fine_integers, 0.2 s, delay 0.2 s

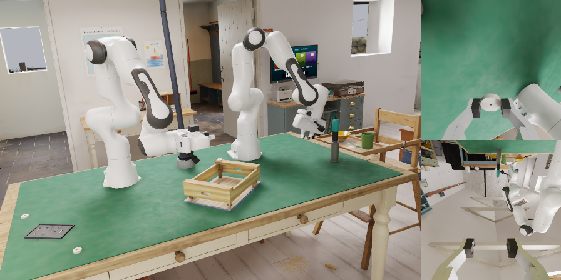R 458 -44 281, 0 100 0, -100 0 0, 44. L 258 612 121, 0 -37 -93, 0 -93 37, 27. Camera 1746 -580 650, -89 37 -27, 40 91 -6
45766,-4429,28056,-12137,12066,12111,4424,25773,61206,12135,27622,-2,-52,2732

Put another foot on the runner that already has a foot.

45752,-4458,28065,-12136,12080,12089,4424,29848,52456,14611,25692,-11,29,0
